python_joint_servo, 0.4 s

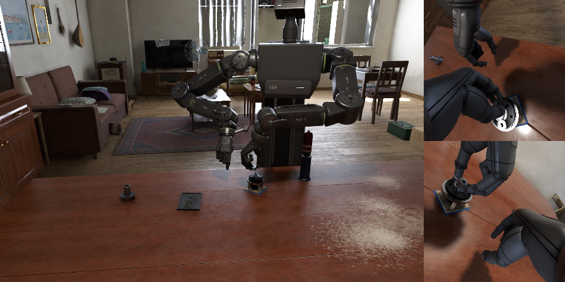R joints 4 63 -44 134 9 -67 67, 367 -230 65, 0 0 -100, 100 0 0, 15, tips 12 20 104, 13 59 105, 6 37 62, -8 34 55, -18 33 50. L joints 63 3 -87 82 70 -68 -21, 414 -124 88, 4 27 -96, 13 95 27, 11, tips 13 -26 104, 20 -49 105, 5 -51 105, -8 -35 49, -18 -34 44. Torso joints 749. Base. Camera 1532 -79 582, -93 -17 -33, -18 98 -1
right.servo_j([0.064, 1.104, -0.774, 2.340, 0.161, -1.164, 1.171])
right.gripper.move(0.015)
right.move_thumb(0.012, 0.020, 0.104)
right.move_index(0.013, 0.059, 0.105)
right.move_middle(0.006, 0.037, 0.062)
right.move_ring(-0.008, 0.034, 0.055)
right.move_little(-0.018, 0.033, 0.050)
left.servo_j([1.101, 0.059, -1.518, 1.426, 1.228, -1.179, -0.372])
left.gripper.move(0.011)
left.move_thumb(0.013, -0.026, 0.104)
left.move_index(0.020, -0.049, 0.105)
left.move_middle(0.005, -0.051, 0.105)
left.move_ring(-0.008, -0.035, 0.049)
left.move_little(-0.018, -0.034, 0.044)
torso.move(0.749)
base.move(0.000, 0.000, 0.000)

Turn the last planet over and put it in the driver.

right.move_thumb(0.013, 0.021, 0.104)
right.move_index(0.013, 0.058, 0.105)
right.move_middle(0.006, 0.036, 0.062)
left.gripper.move(0.000)
left.move_thumb(0.013, -0.033, 0.102)
left.move_index(0.019, -0.045, 0.104)
left.move_middle(0.006, -0.048, 0.104)
left.move_ring(-0.008, -0.035, 0.050)
left.move_little(-0.017, -0.034, 0.045)
